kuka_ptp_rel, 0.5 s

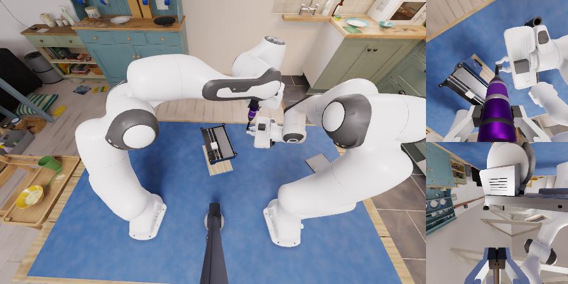R joints 4 3 -6 155 96 83 23, 446 -180 224, 17 98 -8, -99 17 1, 3. L joints 34 20 24 83 -8 79 34, 449 -171 401, 0 1 -100, -42 -91 -1, 37. Camera -89 3 901, 55 2 -83, 4 -100 0

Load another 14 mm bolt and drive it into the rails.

R: PTP_REL {A1 0.02, A2 0.08, A3 0.02, A4 -0.03, A5 0.02, A6 -0.05, A7 -0.05}
R: GRIP(21.5)
L: GRIP(0.0)
